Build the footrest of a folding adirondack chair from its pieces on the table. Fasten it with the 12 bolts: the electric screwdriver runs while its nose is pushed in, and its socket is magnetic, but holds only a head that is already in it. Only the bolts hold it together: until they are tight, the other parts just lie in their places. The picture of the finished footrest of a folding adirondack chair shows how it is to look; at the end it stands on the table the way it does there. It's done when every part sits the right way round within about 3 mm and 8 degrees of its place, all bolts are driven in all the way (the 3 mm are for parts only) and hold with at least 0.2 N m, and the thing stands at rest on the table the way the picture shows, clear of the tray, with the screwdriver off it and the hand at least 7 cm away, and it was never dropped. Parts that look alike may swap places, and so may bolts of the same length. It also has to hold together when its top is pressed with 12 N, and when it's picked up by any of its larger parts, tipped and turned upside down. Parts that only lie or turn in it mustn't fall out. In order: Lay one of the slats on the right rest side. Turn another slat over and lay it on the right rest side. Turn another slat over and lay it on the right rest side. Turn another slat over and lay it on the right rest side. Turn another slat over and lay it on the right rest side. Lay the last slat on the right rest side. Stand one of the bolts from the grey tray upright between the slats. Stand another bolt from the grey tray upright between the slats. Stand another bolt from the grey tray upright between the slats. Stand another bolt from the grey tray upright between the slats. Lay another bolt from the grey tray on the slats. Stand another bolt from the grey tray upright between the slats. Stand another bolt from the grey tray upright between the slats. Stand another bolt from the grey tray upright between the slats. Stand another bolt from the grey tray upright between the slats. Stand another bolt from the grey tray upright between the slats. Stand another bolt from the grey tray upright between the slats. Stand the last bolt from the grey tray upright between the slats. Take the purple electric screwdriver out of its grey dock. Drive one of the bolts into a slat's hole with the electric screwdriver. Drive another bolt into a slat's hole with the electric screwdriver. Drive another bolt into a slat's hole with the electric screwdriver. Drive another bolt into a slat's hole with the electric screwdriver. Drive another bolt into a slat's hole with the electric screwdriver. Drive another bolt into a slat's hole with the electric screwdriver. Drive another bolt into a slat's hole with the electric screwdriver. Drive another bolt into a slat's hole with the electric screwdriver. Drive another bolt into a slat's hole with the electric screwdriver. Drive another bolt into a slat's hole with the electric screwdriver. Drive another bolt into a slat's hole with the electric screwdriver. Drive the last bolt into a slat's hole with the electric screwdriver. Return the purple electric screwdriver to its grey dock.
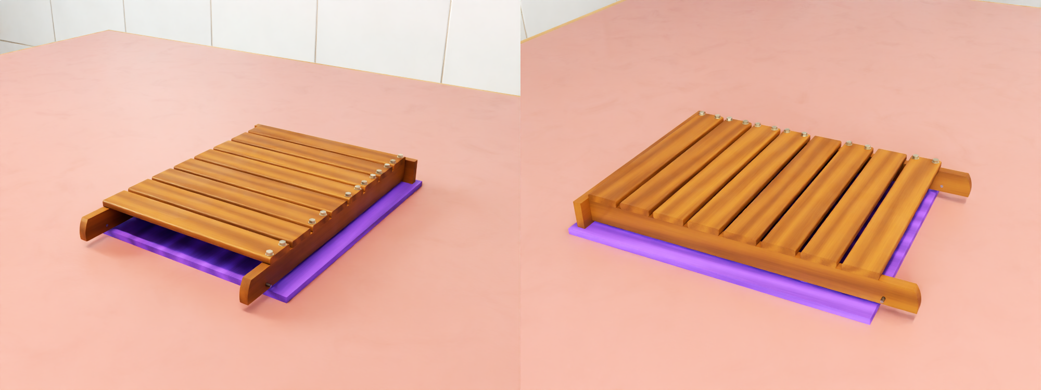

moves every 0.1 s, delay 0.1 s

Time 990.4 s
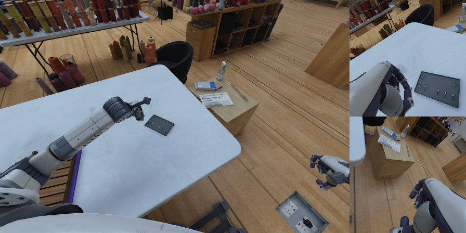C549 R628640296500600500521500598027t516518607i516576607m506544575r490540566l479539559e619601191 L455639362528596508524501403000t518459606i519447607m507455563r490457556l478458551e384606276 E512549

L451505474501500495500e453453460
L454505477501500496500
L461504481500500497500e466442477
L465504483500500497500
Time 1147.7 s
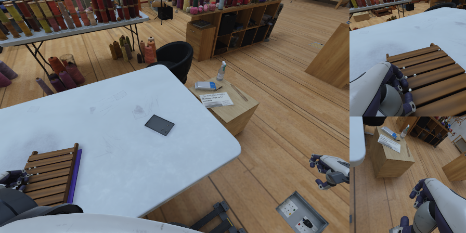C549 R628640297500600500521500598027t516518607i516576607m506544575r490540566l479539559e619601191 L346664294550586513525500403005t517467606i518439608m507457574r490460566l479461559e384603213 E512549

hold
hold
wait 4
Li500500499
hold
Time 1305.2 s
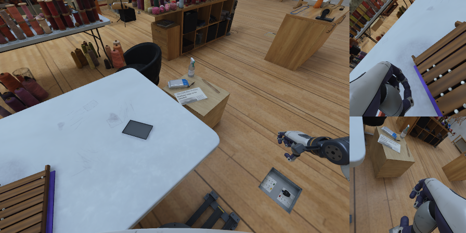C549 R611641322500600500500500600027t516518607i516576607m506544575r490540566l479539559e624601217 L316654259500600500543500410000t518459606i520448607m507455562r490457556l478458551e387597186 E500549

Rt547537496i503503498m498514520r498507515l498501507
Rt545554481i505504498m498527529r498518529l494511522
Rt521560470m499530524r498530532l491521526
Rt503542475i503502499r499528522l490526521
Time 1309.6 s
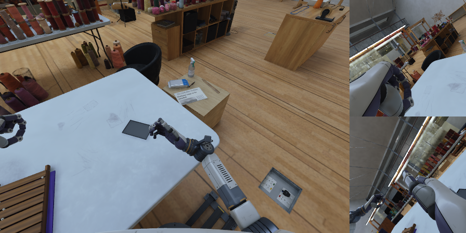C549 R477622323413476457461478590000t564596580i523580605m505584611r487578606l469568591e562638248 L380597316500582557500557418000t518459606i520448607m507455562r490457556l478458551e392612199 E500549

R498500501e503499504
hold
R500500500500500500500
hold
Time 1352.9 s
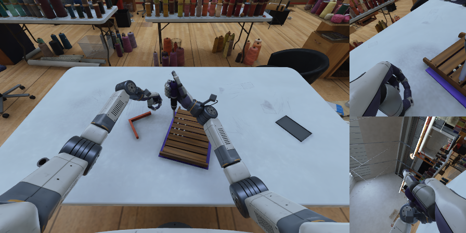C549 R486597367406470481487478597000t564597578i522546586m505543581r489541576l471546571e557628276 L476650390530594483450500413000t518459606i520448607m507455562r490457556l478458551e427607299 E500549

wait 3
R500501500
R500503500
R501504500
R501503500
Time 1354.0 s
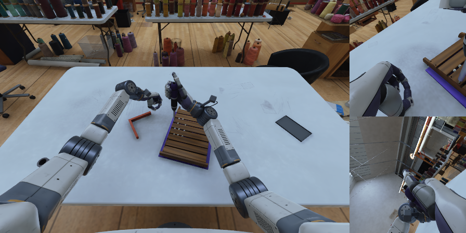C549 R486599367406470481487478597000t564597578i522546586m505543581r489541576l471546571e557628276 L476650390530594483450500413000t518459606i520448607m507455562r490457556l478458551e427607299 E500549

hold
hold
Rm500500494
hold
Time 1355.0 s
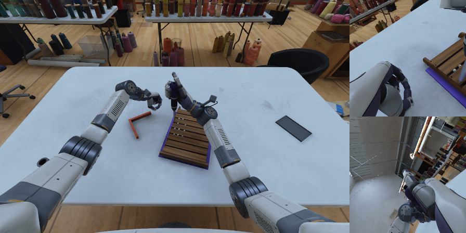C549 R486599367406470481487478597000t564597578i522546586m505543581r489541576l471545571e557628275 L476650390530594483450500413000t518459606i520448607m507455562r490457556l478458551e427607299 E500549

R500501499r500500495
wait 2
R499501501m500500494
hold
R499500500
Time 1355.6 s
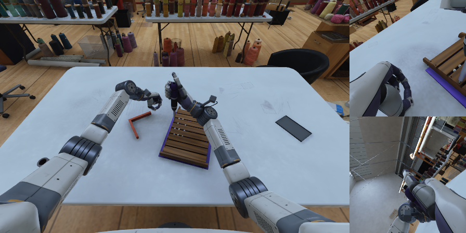C549 R486599367406471480487478597000t564597578i522546585m505543580r489541576l471545571e557628276 L476650390530594483450500413000t518459606i520448607m507455562r490457556l478458551e427607299 E500549

R500500499
hold
R501500499
R501500500
R501500501
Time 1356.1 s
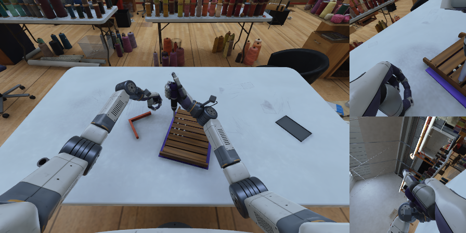C549 R486599367406471480487478597000t564597578i522546585m505543580r489541576l471545571e557628275 L476650390530594483450500413000t518459606i520448607m507455562r490457556l478458551e427607299 E500549

hold
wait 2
R499500499
hold
hold
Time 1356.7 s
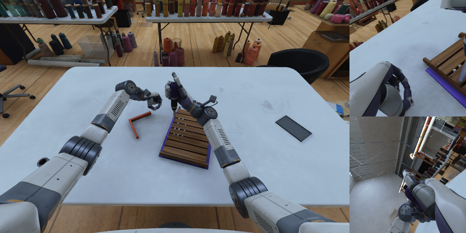C549 R486599367406471481487478597000t564597578i522546585m505543580r489541576l471545571e557628276 L476650390530594483450500413000t518459606i520448607m507455562r490457556l478458551e427607299 E500549

R500500500
hold
hold
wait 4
R500501500
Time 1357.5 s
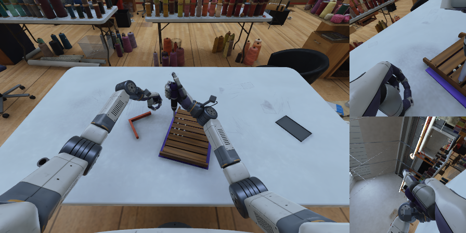C549 R486599367406471480487478597000t564597578i522546585m505543580r489541576l471545571e557628276 L476650390530594483450500413000t518459606i520448607m507455562r490457556l478458551e427607299 E500549

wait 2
R501501501
R500501502
hold
R499501500
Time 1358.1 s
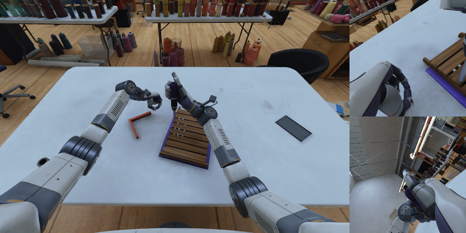C549 R486599368406471480487478597000t564597578i522546585m505543580r489541576l471545571e557628276 L476650390530594483450500413000t518459606i520448607m507455562r490457556l478458551e427607299 E500549

R499501499
hold
R500501499
hold
R501501499
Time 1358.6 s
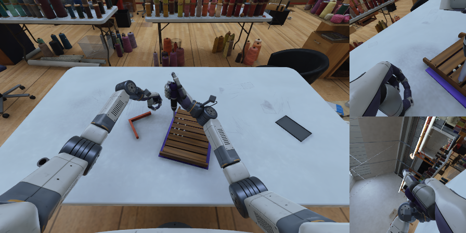C549 R485599367406471480487478597000t565597578i522546585m505543580r489541576l471545571e557628276 L476650390530594483450500413000t518459606i520448607m507455562r490457556l478458551e427607299 E500549

R502500500
hold
R502501501
hold
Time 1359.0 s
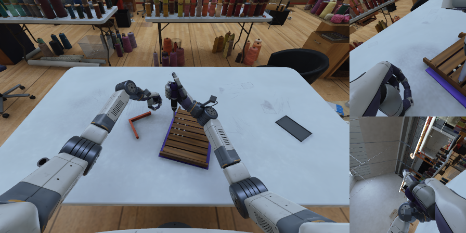C549 R486599367406471480487478597000t565597578i522546585m505543580r489541576l471545571e557628275 L476650390530594483450500413000t518459606i520448607m507455562r490457556l478458551e427607299 E500549

R501501501
hold
R500501502
R499501501
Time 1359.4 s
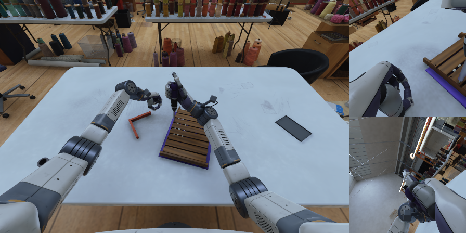C549 R486599367406471480487478597000t565597578i522546585m505543580r489541576l471545571e557628276 L476650390530594483450500413000t518459606i520448607m507455562r490457556l478458551e427607299 E500549

hold
hold
R500501500
hold
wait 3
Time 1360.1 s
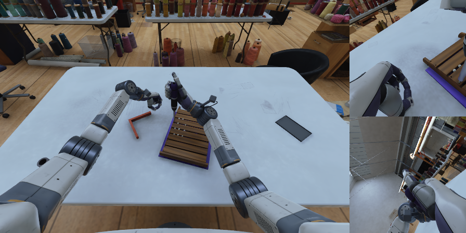C549 R486599367406471480487478597000t565597578i522546585m505543580r489541576l471545571e557628276 L476650390530594483450500413000t518459606i520448607m507455562r490457556l478458551e427607299 E500549

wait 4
R500500500
hold
R500500501
hold
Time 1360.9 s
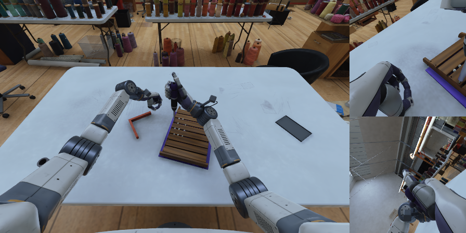C549 R486599367406471480487478597000t565597578i522546585m505543580r489541576l471545571e557628276 L476650390530594483450500413000t518459606i520448607m507455562r490457556l478458551e427607299 E500549

R500500502
R499500501
hold
Rm500500494
R499500499
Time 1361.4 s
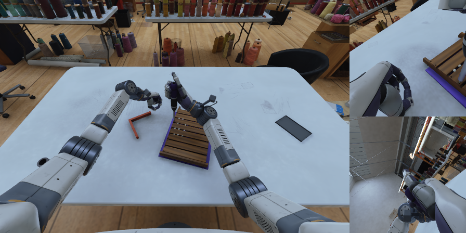C549 R485599368406471481487478597000t564597578i522546585m505543580r489541576l471545571e557628276 L476650390530594483450500413000t518459606i520448607m507455562r490457556l478458551e427607299 E500549

R499500498
hold
hold
R500500499
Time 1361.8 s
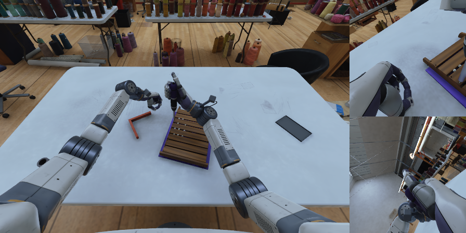C549 R485599367406471481487478597000t565597578i522546585m505543580r489541576l471545571e557628275 L476650390530594483450500413000t518459606i520448607m507455562r490457556l478458551e427607299 E500549

R501500498
hold
R502499499i500498495
hold
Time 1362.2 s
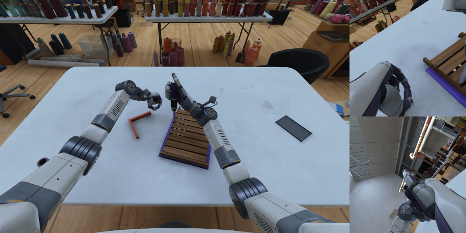C549 R486599367406471480487478597000t565597578i522545585m505543580r489541576l471545571e557629275 L476650390530594483450500413000t518459606i520448607m507455562r490457556l478458551e427607299 E500549

R502499500
hold
hold
R501499501m500500494
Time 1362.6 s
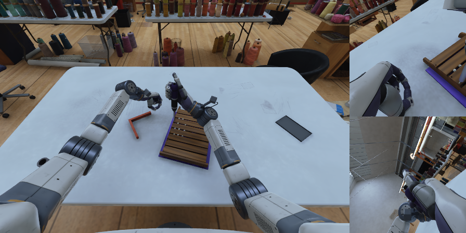C549 R486599367407470480487478597000t565597578i521545585m505543580r489541576l471545571e557629275 L476650390530594483450500413000t518459606i520448607m507455562r490457556l478458551e427607299 E500549

hold
hold
R500500501
R499500501
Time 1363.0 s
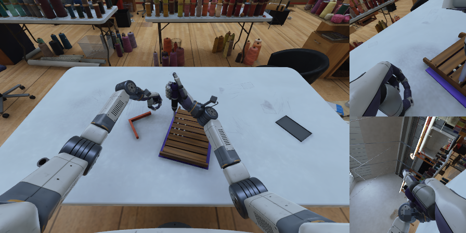C549 R486599367407470480487478597000t565597578i521545585m505542580r489541576l471545571e557628275 L476650390530594483450500413000t518459606i520448607m507455562r490457556l478458551e427607299 E500549

hold
R499499501
R499499501
R499499499
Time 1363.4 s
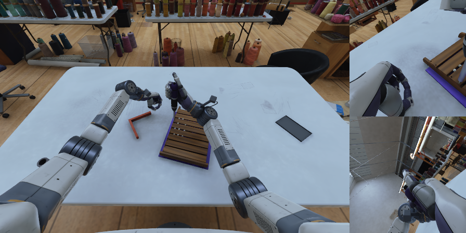C549 R486599368407470481487478597000t565597578i521545585m505542580r489541575l471545571e556628275 L476650390530594483450500413000t518459606i520448607m507455562r490457556l478458551e427607299 E500549

R500500498
R500500498
hold
hold
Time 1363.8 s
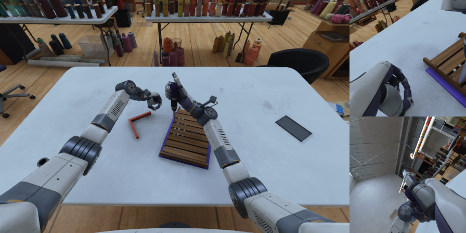C549 R486599367407470481487478597000t565597578i521545585m505542580r489541575l471545571e556628275 L476650390530594483450500413000t518459606i520448607m507455562r490457556l478458551e427607299 E500549

hold
hold
hold
hold
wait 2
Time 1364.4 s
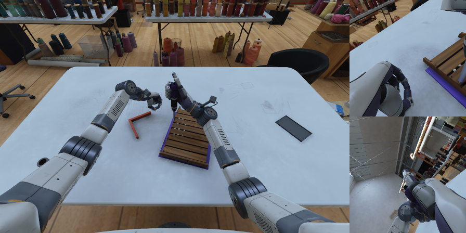C549 R486599367407470480487478597000t565597578i521545585m505542580r489541575l471545571e556628275 L476650390530594483450500413000t518459606i520448607m507455562r490457556l478458551e427607299 E500549

R500501499
R499502499
R499503500
R499503500
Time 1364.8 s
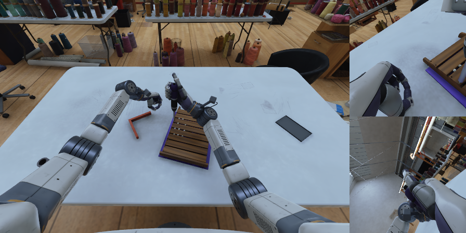C549 R486600367407470480487478597000t565597578i521545585m505542580r489541575l471545571e556629275 L476650390530594483450500413000t518459606i520448607m507455562r490457556l478458551e427607299 E500549

hold
R499502499
R499502499
hold
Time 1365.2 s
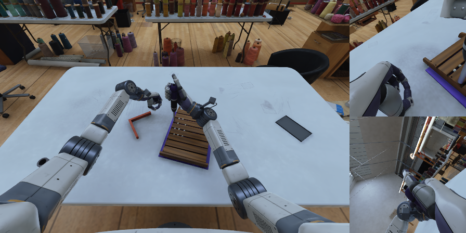C549 R486601367406471480487478597000t565597578i521545585m505542580r489541575l471545571e556629275 L476650390530594483450500413000t518459606i520448607m507455562r490457556l478458551e427607299 E500549

R500499500
hold
hold
hold
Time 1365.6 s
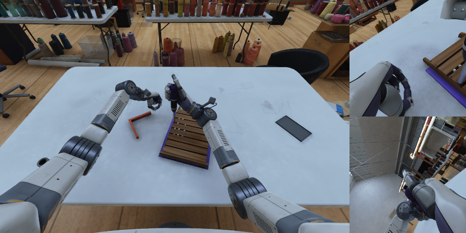C549 R486601367406471480487478597000t565597578i521545585m505542580r489541575l471545571e556629275 L476650390530594483450500413000t518459606i520448607m507455562r490457556l478458551e427607299 E500549

hold
hold
hold
hold
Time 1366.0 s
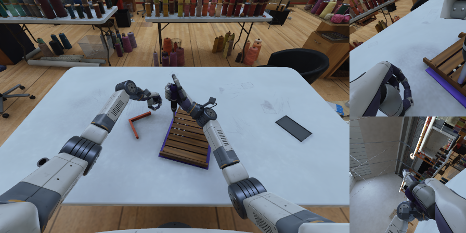C549 R486601367406471480487478597000t565597578i521545585m505542580r489541575l471545571e556629275 L476650390530594483450500413000t518459606i520448607m507455562r490457556l478458551e427607299 E500549

hold
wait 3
R499501500
R499502499
R499503499
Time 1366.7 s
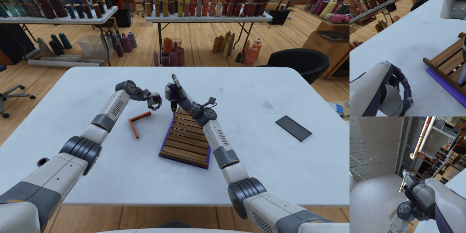C549 R485601367406471480487478597000t565597578i521545585m505542580r489540575l471545571e556629275 L476650390530594483450500413000t518459606i520448607m507455562r490457556l478458551e427607299 E500549

R499504499r500500495
R499505499
R498505499
R499505500
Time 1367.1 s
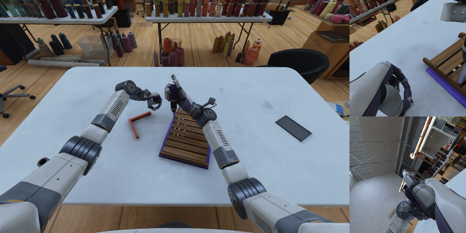C549 R485602367406472480487477596000t565597578i521545585m505542580r489540575l471545571e555629275 L476650390530594483450500413000t518459606i520448607m507455562r490457556l478458551e427607299 E500549

hold
hold
hold
R500504500
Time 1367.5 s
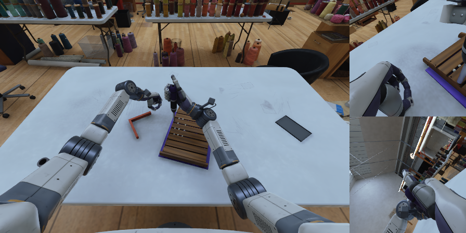C549 R485602367406472480486477596000t565597578i521545585m505542580r489540575l471545571e555629275 L476650390530594483450500413000t518459606i520448607m507455562r490457556l478458551e427607299 E500549

hold
R500505500
hold
hold
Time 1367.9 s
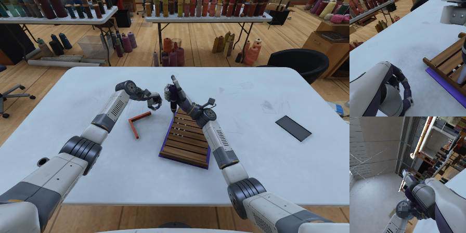C549 R485602367406472480486477596000t565597578i521545585m505542580r489540575l471545571e555629275 L476650390530594483450500413000t518459606i520448607m507455562r490457556l478458551e427607299 E500549

R500505500
hold
hold
R500505501
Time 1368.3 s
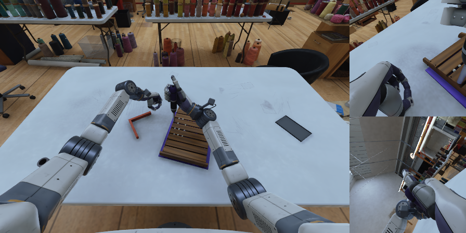C549 R485602367406472480486477596000t565597578i521545585m505542580r489540575l471545571e555629275 L476650390530594483450500413000t518459606i520448607m507455562r490457556l478458551e427607299 E500549

hold
hold
hold
R500505500
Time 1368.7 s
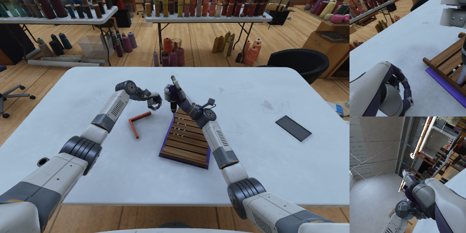C549 R485603367406472480486477596000t565597578i521545585m505542580r489540575l471545571e555629275 L476650390530594483450500413000t518459606i520448607m507455562r490457556l478458551e427607299 E500549

hold
hold
hold
hold
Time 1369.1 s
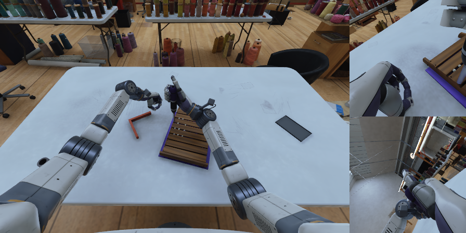C549 R485603367406472480486477596000t565597578i521545585m505542580r489540575l471545571e555629275 L476650390530594483450500413000t518459606i520448607m507455562r490457556l478458551e427607299 E500549

hold
hold
hold
R500505500
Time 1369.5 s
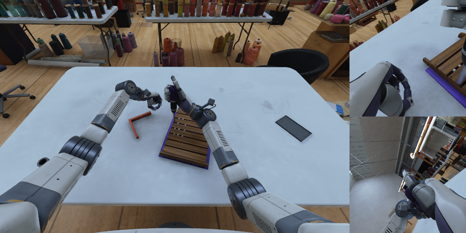C549 R485603367406472480486477596000t565597578i521545585m505542580r489540575l471545571e555629275 L476650390530594483450500413000t518459606i520448607m507455562r490457556l478458551e427607299 E500549

hold
hold
R500505501
hold
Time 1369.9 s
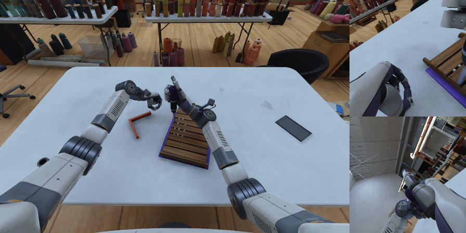C549 R485603367406472480486477596000t565596578i521545585m505542580r489540575l471545571e555629275 L476650390530594483450500413000t518459606i520448607m507455562r490457556l478458551e427607299 E500549

hold
R500505500
hold
hold
